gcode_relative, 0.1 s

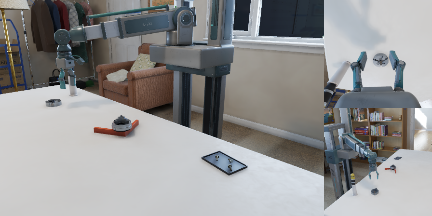R 555 -273 110, 0 0 -100, 91 42 0, 60. Base. Camera 1105 957 405, -66 -68 -31, -72 69 0

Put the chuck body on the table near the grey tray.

M100 (base) 0.5 -8.2 0.0
